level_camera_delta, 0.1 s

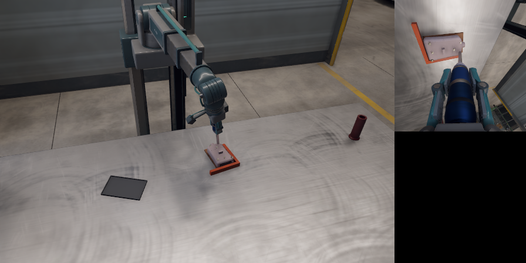R 79 711 945, 11 91 40, -44 -32 84, 33. Base. Camera 888, 1 62 79, 100 -1 0

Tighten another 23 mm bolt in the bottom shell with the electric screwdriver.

R498493495501500499468 B500500500
